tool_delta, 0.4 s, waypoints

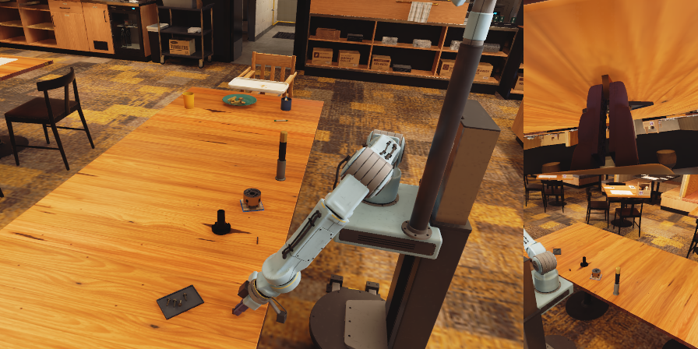R -27 859 751, -55 83 9, -15 0 -99, 4. Base. Camera 881, 2 49 87, 100 -4 0

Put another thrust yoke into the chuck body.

R493500496505525509496 B500500500
